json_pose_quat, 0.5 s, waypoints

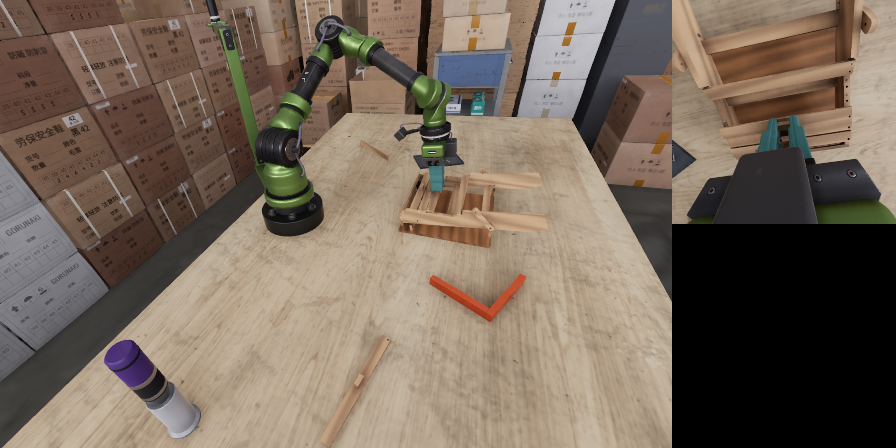R 347 -177 88, 9 -10 -99, -74 -68 0, 17. Camera -134 -724 504, 27 76 -60, 91 -40 -10
{"arm": {"position": [0.347, -0.177, 0.088], "rotation": [0.028, 0.913, -0.402, 0.063], "gripper": 0.017}}

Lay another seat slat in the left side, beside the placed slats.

{"arm": {"position": [0.347, -0.177, 0.084], "rotation": [0.028, 0.912, -0.403, 0.063], "gripper": 0.000}}
